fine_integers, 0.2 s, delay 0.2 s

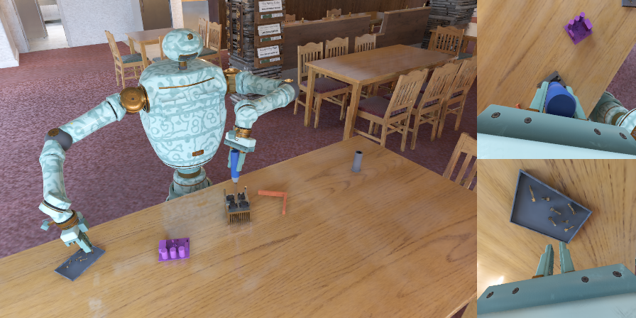R 409 -551 67, 6 22 -97, -96 29 1, 13. L 490 11 262, 12 -32 -94, -94 -35 0, 32. Base. Camera 1409 -492 930, -74 42 -52, 50 86 -2
40910,-55125,6711,-17525,23727,2161,1271,48989,1087,26209,23904,-16626,4209,3213,0,0,0

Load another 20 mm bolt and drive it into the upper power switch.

39935,-63626,5184,-18678,25432,-132,1271,48956,1098,26334,23901,-16623,4217,8,-1,-3,0
